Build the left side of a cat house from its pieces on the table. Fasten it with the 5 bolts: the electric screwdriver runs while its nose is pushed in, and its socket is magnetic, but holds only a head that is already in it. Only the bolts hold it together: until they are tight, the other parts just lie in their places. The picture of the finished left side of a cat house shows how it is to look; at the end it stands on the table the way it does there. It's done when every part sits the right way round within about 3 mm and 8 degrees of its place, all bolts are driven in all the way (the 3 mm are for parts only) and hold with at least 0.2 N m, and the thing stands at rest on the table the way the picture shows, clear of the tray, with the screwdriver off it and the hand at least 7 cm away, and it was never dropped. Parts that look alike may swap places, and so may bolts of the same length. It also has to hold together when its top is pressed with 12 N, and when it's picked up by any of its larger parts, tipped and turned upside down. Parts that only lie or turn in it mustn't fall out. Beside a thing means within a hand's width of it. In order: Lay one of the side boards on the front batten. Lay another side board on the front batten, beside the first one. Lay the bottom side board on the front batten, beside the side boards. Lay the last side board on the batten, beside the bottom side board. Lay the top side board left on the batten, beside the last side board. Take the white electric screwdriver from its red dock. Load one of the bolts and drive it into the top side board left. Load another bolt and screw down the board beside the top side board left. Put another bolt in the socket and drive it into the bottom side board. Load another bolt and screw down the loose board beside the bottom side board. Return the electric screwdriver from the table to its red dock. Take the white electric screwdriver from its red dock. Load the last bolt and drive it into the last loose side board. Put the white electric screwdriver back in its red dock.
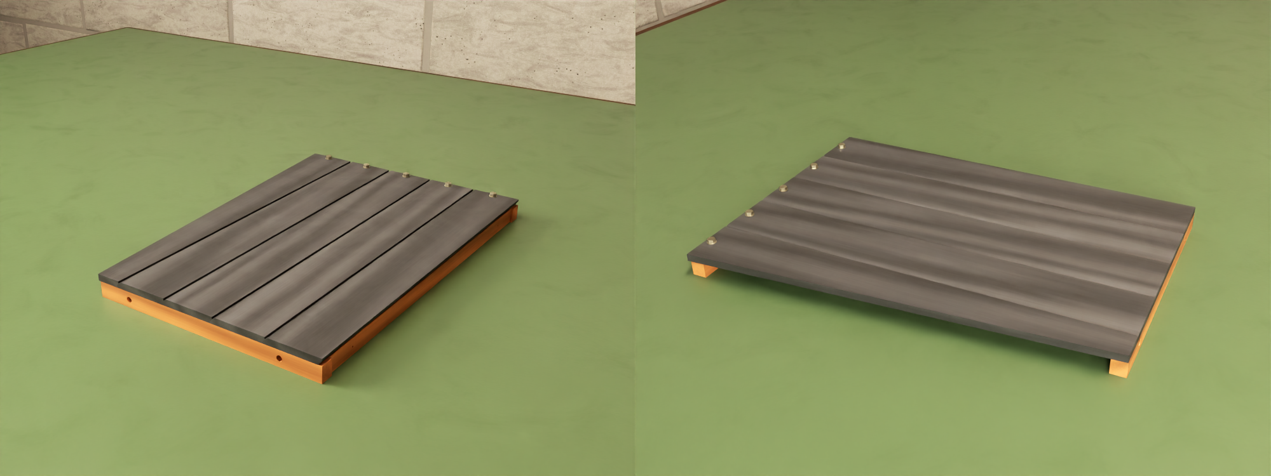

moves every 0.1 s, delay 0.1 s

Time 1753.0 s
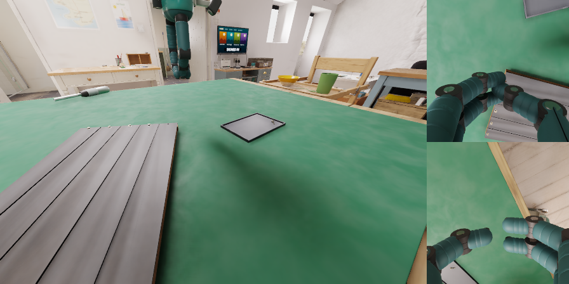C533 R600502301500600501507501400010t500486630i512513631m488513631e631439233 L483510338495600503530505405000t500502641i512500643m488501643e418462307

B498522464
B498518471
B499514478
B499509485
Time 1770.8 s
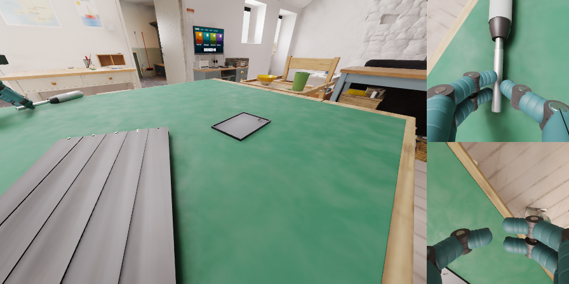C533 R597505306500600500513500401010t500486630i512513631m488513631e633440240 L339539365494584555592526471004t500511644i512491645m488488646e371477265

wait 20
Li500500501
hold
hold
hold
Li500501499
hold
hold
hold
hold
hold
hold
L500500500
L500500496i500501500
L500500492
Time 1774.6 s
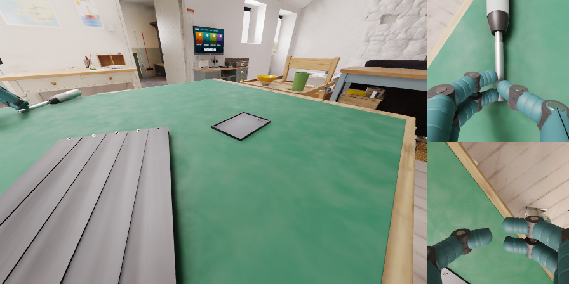C533 R597505306500600500513500401010t500486630i512513631m488513631e633440240 L340539361494584555592526471000t500507643i512492645m488494645e367474259

L502499487i500501500
L502499485t500499500i500502500m500501500
L503500482i500501500
L505501479i500501500
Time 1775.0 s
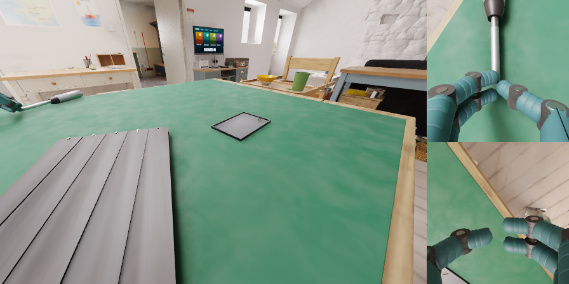C533 R597505306500600500513500401010t500486630i512513631m488513631e633440240 L340539354494583555592526471000t500507643i512494645m488493645e363470252

L499500505t500498500i500502500m500502500
Lt500498499m500502499
Lt500497499i500503499m500503499
hold
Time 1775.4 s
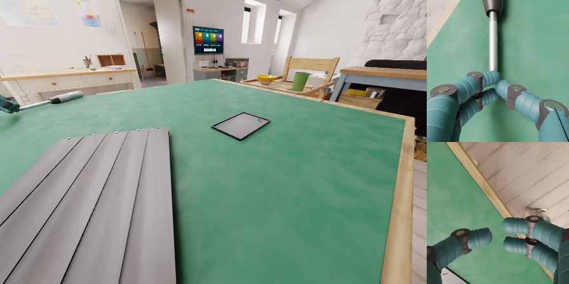C533 R602504308500600500512500401010t500486630i512513631m488513631e637439242 L345538359495584555592525470000t500506643i512495645m488495645e368470257

L500499500
hold
hold
hold
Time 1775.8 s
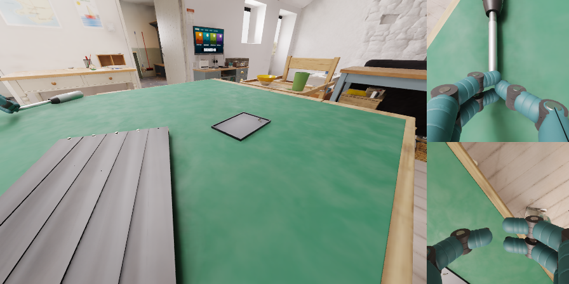C533 R597505306500600500513500401010t500486630i512513631m488513631e633440240 L340539355494584555592526471000t500505643i512495645m488495645e364471253

hold
hold
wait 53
L500499500
L500494499t500503500i500497500m500497500
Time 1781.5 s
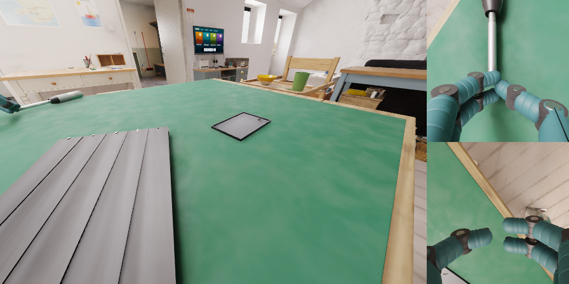C533 R597505306500600500513500401010t500486630i512513631m488513631e633440240 L340539355494584555592526471000t500505643i512495645m488495645e364471253

L499488499t500511502i500489502m500489502
L500486502t500517503i500484502m500484502
L501489507501499499500i500486501m500486501
L501495513501498498500t500509501
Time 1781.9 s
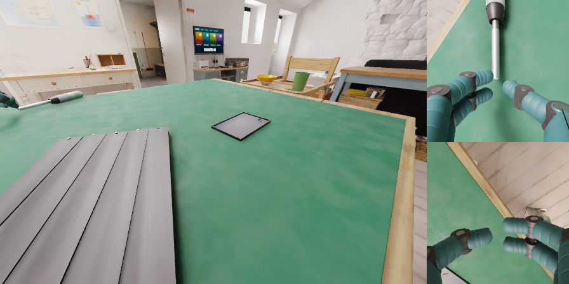C533 R597505306500600500513500401010t500486630i512513631m488513631e633440240 L340533356494583555592525472020t500519646i512482646m488482647e364469253

L501500517501498498500i500496500m500496500
L502501518501498498500
L502501518501498498500
L502500516501499498500
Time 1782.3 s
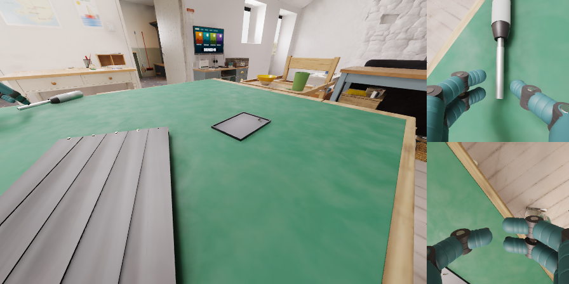C533 R597505306500600500513500401010t500486630i512513631m488513631e633440240 L341533363495583556594523475027t500523646i512479646m488478646e367473260

L501501513501499498500
L500500508
hold
hold
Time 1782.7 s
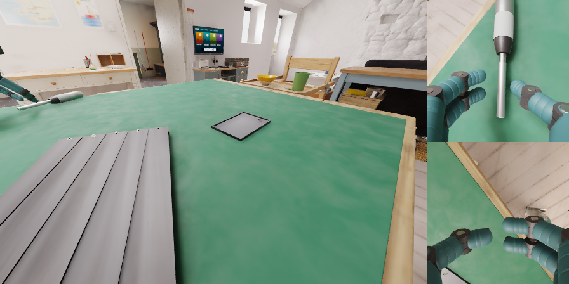C533 R597505306500600500513500401010t500486630i512513631m488513631e633440240 L341533367496582557595521476027t500523646i512479646m488478646e370475265

hold
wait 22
L500502500
L500505500
L500508500499500500500
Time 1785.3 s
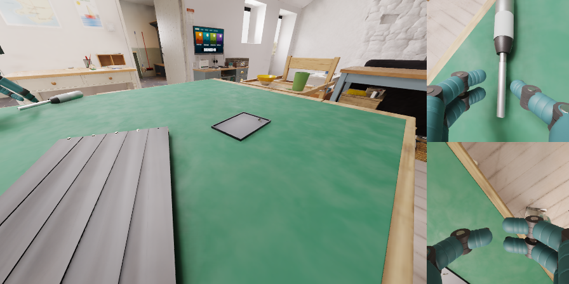C533 R597505306500600500513500401010t500486630i512513631m488513631e633440240 L341534367496582557595521476027t500523646i512479646m488478646e370475265

L500508500
L500507500
L500507500
L500506500
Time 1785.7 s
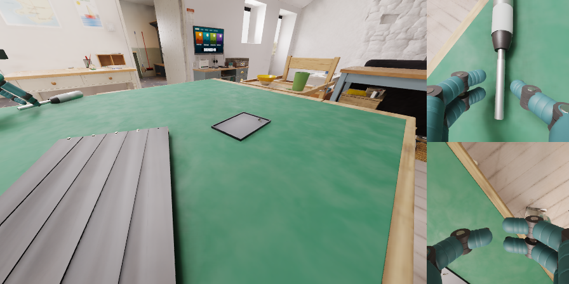C533 R597505306500600500513500401010t500486630i512513631m488513631e633440240 L341537367496583556595521476027t500523646i512479646m488478646e371477266

L500505500
L500504500
hold
hold
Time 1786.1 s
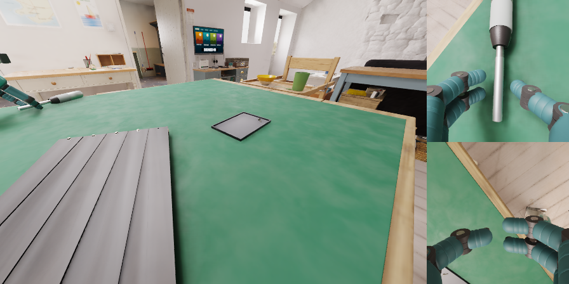C533 R597505306500600500513500401010t500486630i512513631m488513631e633440240 L341539367496583556595521476027t500523646i512479646m488478646e371478266

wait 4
Lt500498500i500501500m500501500
L501500500t500498499
L502500499t500495498i500503499m500503499
L503500499t500492498i500506499m500506499
L504500499t500493498
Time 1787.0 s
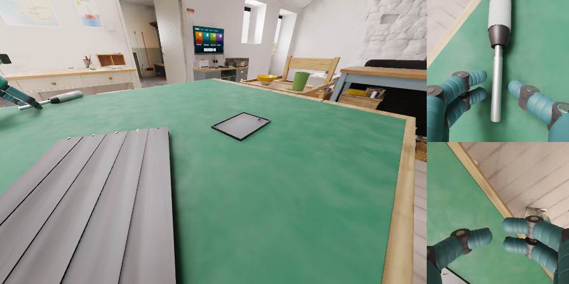C533 R597505306500600500513500401010t500486630i512513631m488513631e633440240 L342539367496583556595521476020t500518644i512481646m488481646e371478265

L504500499t500495499i500504499m500504499
L503500500t500496499i500503499m500504499
L503500500t500504502i500498501m500498501
L504500499
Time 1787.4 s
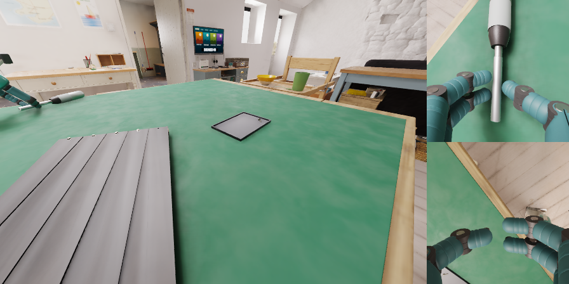C533 R597505306500600500513500401010t500486630i512513631m488513631e633440240 L344539367496583556595521476011t500514643i512485645m488485645e370477264

L505500498
L506499498m500499501
L508499498
L508500498
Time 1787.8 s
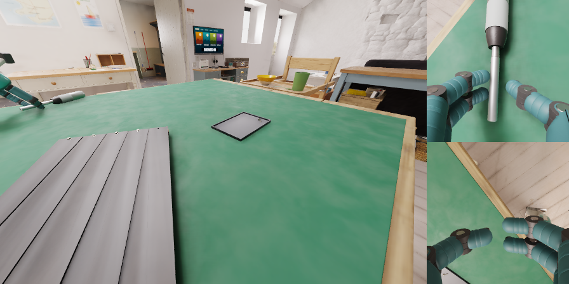C533 R597505306500600500513500401010t500486630i512513631m488513631e633440240 L346539366496583556595521476019t500518645i512483646m488482647e369476262

L507501498
L507500499
L508500499
L508500498
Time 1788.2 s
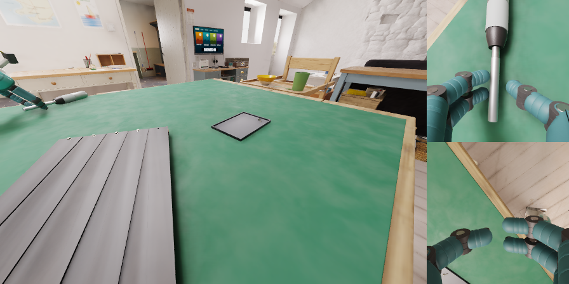C533 R597505306500600500513500401010t500486630i512513631m488513631e633440240 L350539365496583556595521476018t500518645i512483646m488482647e368475261

L508500498
L507500497
L506501497
L506501498
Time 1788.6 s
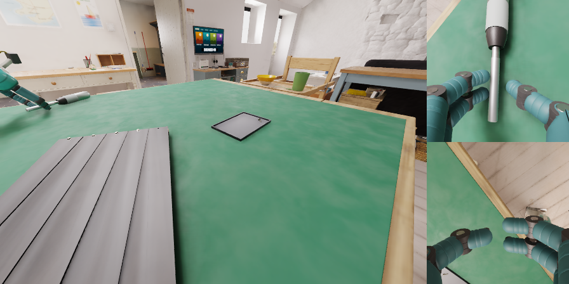C533 R597505306500600500513500401010t500486630i512513631m488513631e633440240 L353539364496583556595521476018t500518645i512483646m488482647e367474259

L505500499
L504500499
L503500499
L504500500
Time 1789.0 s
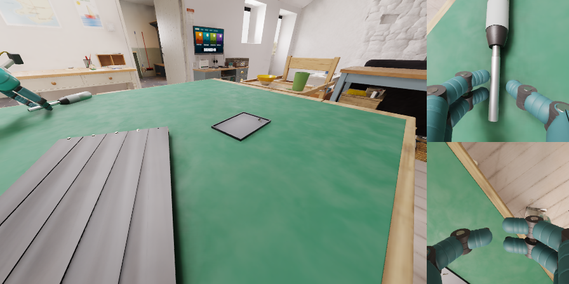C533 R597505306500600500513500401010t500486630i512513631m488513631e633440240 L355539363496583556595521476018t500518645i512483646m488482647e366474259

L504500500
L503500500
hold
L501500500
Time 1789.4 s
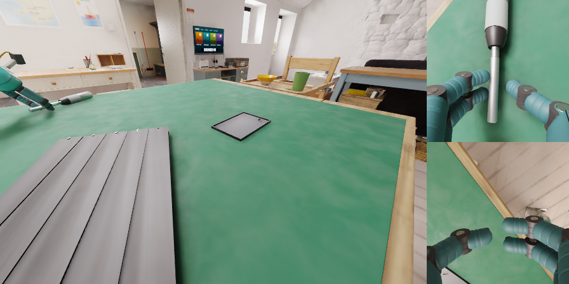C533 R597505306500600500513500401010t500486630i512513631m488513631e633440240 L356540363496583556595521476018t500518645i512483646m488482647e366473258

hold
hold
hold
hold
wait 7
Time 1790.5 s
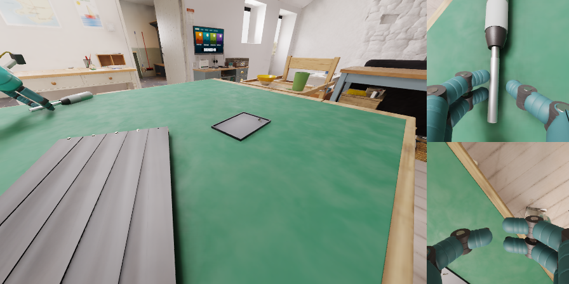C533 R597505306500600500513500401010t500486630i512513631m488513631e633440240 L356540364496583556595521476018t500518645i512483646m488482647e366473258

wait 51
L502500499
L505500498
L506500498
L506500498
L507500498
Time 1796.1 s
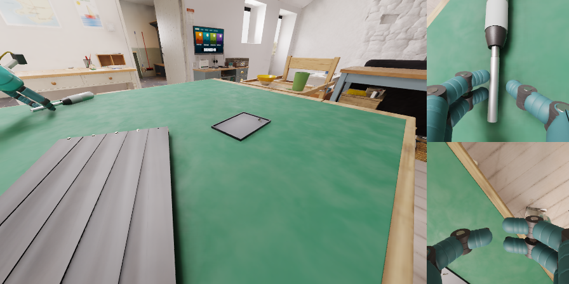C533 R597505306500600500513500401010t500486630i512513631m488513631e633440240 L358539363496583556595521476018t500518645i512483646m488482647e366473258

L508501497
L509501497
L510501497
L510500498
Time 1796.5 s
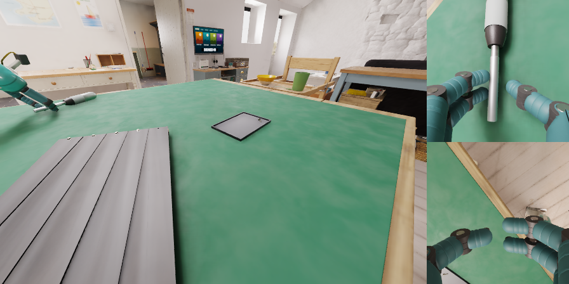C533 R597505306500600500513500401010t500486630i512513631m488513631e633440240 L362540362496583556595521476018t500518645i512483646m488482647e365472257

L510500498
L512500497
L514500496
L514500496
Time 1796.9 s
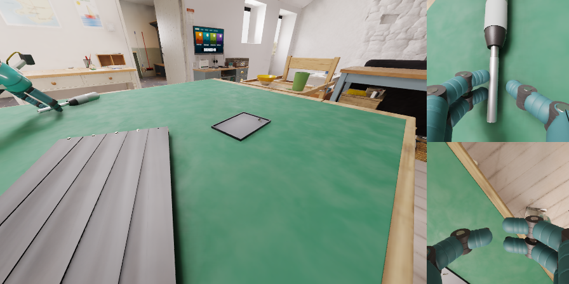C533 R597505306500600500513500401010t500486630i512513631m488513631e633440240 L367540361496583556595521476018t500518645i512483646m488482647e365471256

L514500496
L514500496
L514499496
L514499496
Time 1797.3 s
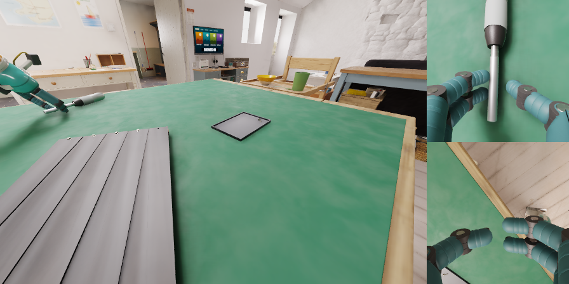C533 R597505306500600500513500401010t500486630i512513631m488513631e633440240 L373540359496583556595521476018t500518645i512483646m488482647e364470255

L515500496
L514500496
L514500497
L514499497
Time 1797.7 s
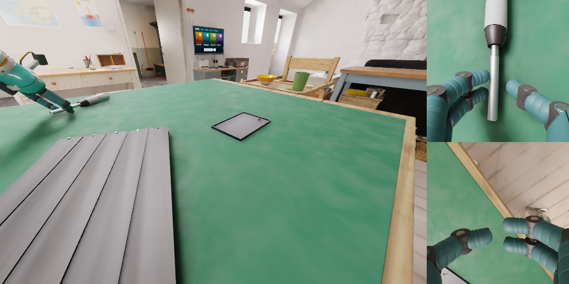C533 R597505306500600500513500401010t500486630i512513631m488513631e633440240 L379539357496583556595521476018t500518645i512483646m488482647e364470255

L515499497
L514499497
L514500496
L514501496
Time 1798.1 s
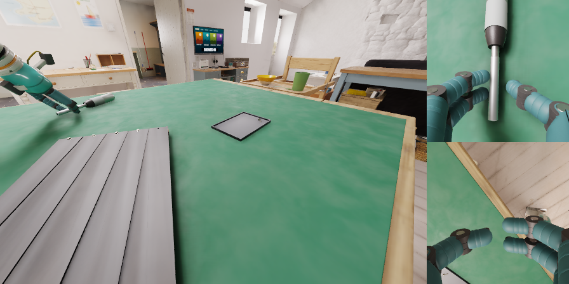C533 R597505306500600500513500401010t500486630i512513631m488513631e633440240 L385539356496583556595521476019t500518645i512483646m488482647e364470255

L515501496e501498502
L515500496
L514499497
L515501496
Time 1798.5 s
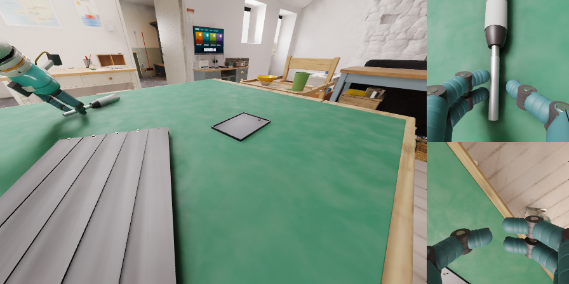C533 R602504307500600500512500401010t500486630i512513631m488513631e637439241 L396539357497583556594521475018t500518645i512483646m488482647e369469259

L514499497
L514500496
L514500496
L514500496
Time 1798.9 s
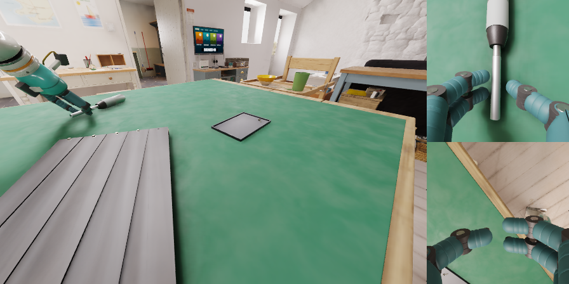C533 R602504307500600500512500401010t500486630i512513631m488513631e637439241 L403539356497583556594521475018t500518645i512483646m488482647e369470260

L514500497
L514500497
L514499497
L515499497
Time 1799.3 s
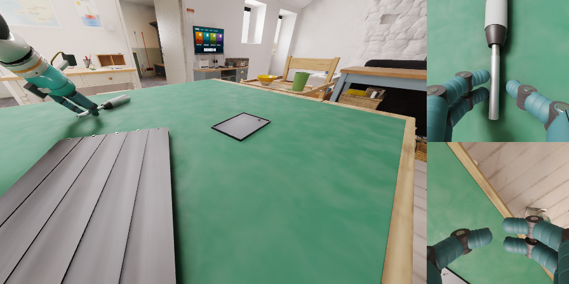C533 R602504307500600500512500401010t500486630i512513631m488513631e637439241 L409538354497583556594521475019t500518645i512483646m488482647e370472262

L515500497
L514501496
L513501496
L513501496
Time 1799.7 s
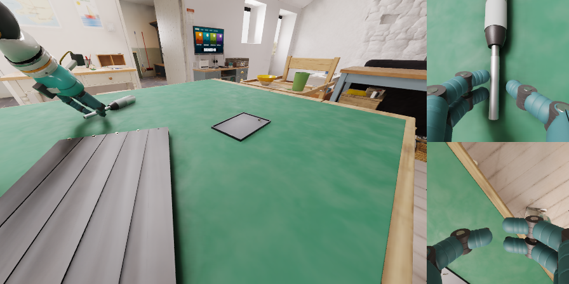C533 R602504307500600500512500401010t500486630i512513631m488513631e637439241 L415538353497583556594521475018t500518645i512483646m488482647e371474263

L512500496
L511500497
L510500498
L509500498
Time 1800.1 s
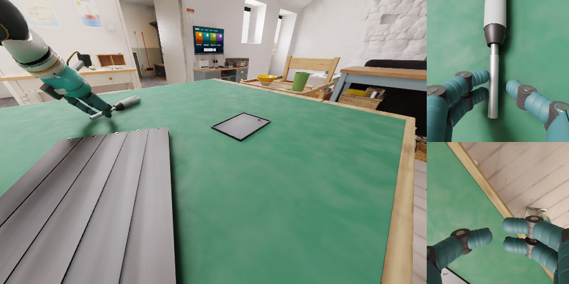C533 R602504307500600500512500401010t500486630i512513631m488513631e637439241 L420539351497583556594521475018t500518645i512483646m488482647e372475265

L509500497
L509500497
L509500498
L507501499
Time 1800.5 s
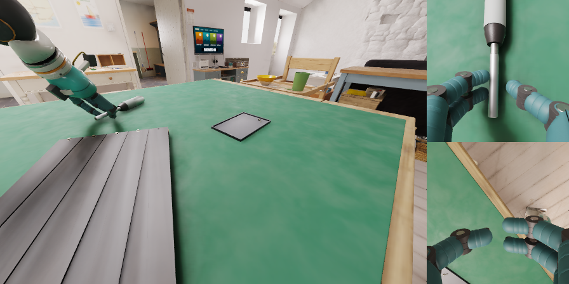C533 R602504307500600500512500401010t500486630i512513631m488513631e637439241 L424538350497583556594521475018t500518645i512483646m488482647e373477266

L506501499
L505500498
L505500498
L505500499
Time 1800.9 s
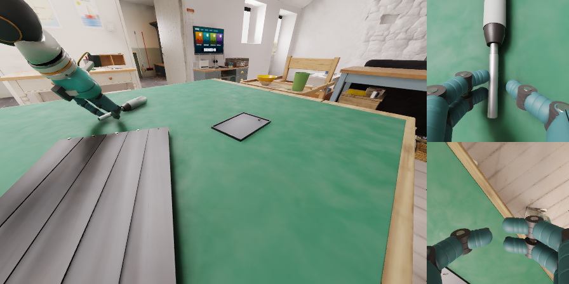C533 R602504307500600500512500401010t500486630i512513631m488513631e637439241 L426539350497583556594521475018t500518645i512483646m488482647e374478267

L505500499
L504500499
L504500499
L503500499
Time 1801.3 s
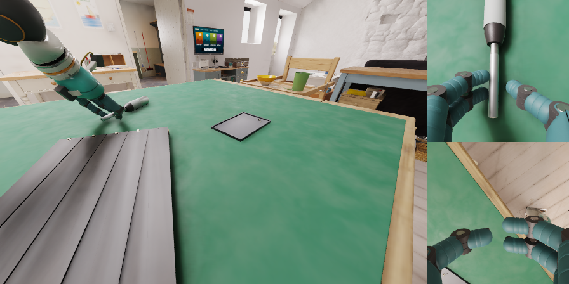C533 R602504307500600500512500401010t500486630i512513631m488513631e637439241 L428539349497583556594521475018t500518645i512483646m488482647e375478268

L503500499
L502500499
L502500499
hold
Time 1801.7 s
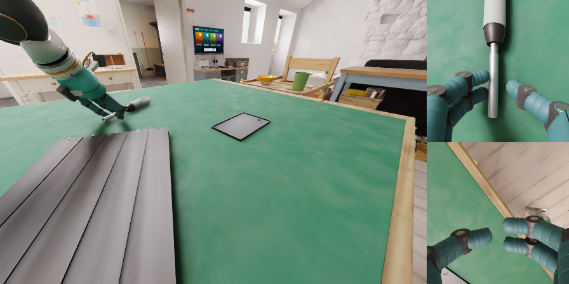C533 R602504307500600500512500401010t500486630i512513631m488513631e637439241 L429539349497583556594521475018t500518645i512483646m488482647e375479268

hold
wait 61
Lt500501500i500499500m500499499
L499499500t500504500i500496500m500497499
L498498501m500497500
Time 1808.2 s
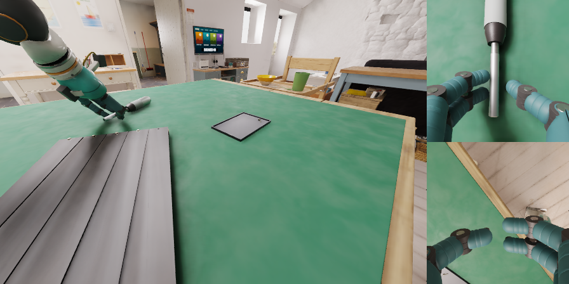C533 R602504307500600500512500401010t500486630i512513631m488513631e637439241 L430539349497583556594521475019t500519645i512482646m488482646e375479268

L498495501
L499490501
L500485500
L499483500t500501500i500499500m500498500
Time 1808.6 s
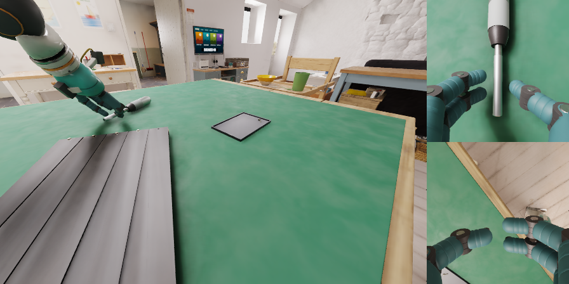C533 R602504307500600500512500401010t500486630i512513631m488513631e637439241 L429535349497583556594521475026t500522645i512479646m488480647e375476268

L492483498496499499500t500510500i500491500m500490500
L481485496491498499500t500515500i500485500m500485500
L470487494486498500500
L460487493481498500500
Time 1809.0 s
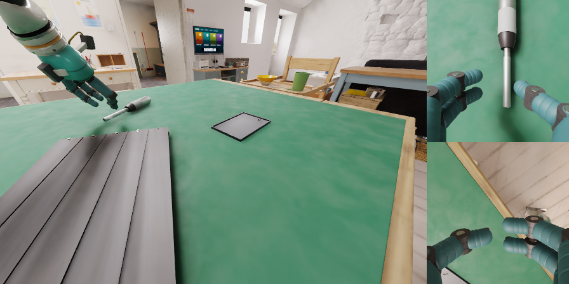C533 R602504307500600500512500401010t500486630i512513631m488513631e637439241 L423529348496587549595518475046t500533645i512469646m488469647e372470266

L455489492479497499500
L454490491478497499500
L454491491477497499500
L454492492478497500500
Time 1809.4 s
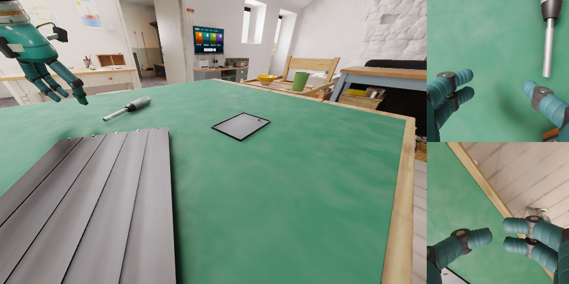C533 R602504307500600500512500401010t500486630i512513631m488513631e637439241 L404524343496598519596509474055t500537645i512464646m488465647e372464266

L459494493480498500500
L466497494482498501500
L474498496486498501500
L482499497491498501500
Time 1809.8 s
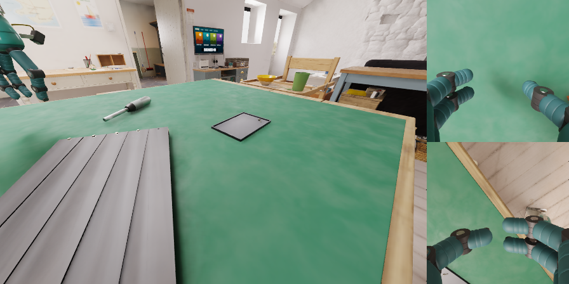C533 R602504307500600500512500401010t500486630i512513631m488513631e637439241 L387522339496599490597501476055t500537645i512464646m488464647e376465272

L490500498495499501500
L496500499
hold
hold
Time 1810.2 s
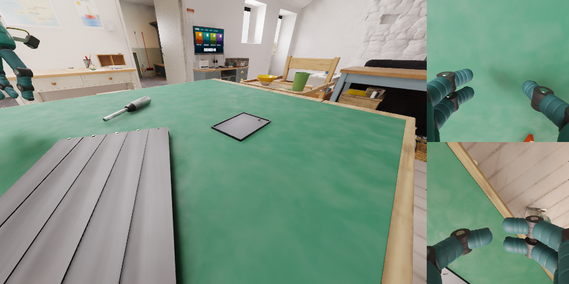C533 R602504307500600500512500401010t500486630i512513631m488513631e637439241 L383522339496599484597500477055t500537645i512464646m488464647e377465274

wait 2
B501499500
B503496500
L500500501 B507490500
B512484500
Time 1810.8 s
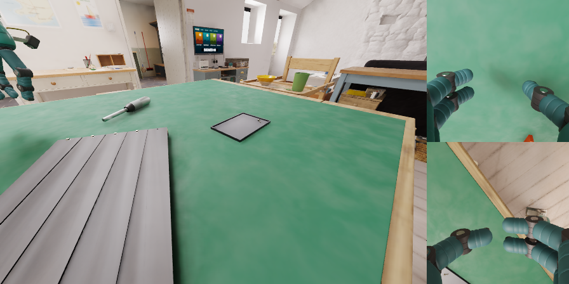C533 R603504308500600501512501401010t500486630i512513631m488513631e638440242 L384522339496599484597500477055t500537645i512464646m488464647e379465275

B516479501
B519475501
B521471500
B523468500
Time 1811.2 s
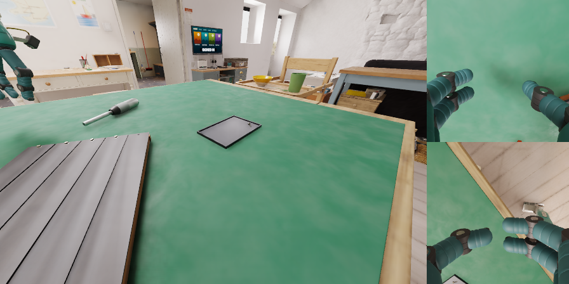C533 R604503307500600500512500401010t500486630i512513631m488513631e639439241 L386521339496599484597500477055t500537645i512464646m488464647e380464274

B525466501
B526464501
B526464501
B526465501
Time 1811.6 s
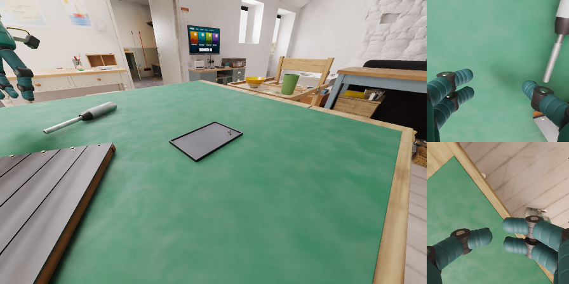C534 R605504309500600500512500401010t500486630i512513631m488513631e640440243 L386522341496599484597500477055t500537645i512464646m488464647e380465276

B526466500
B524467500
B522470501
B519474501
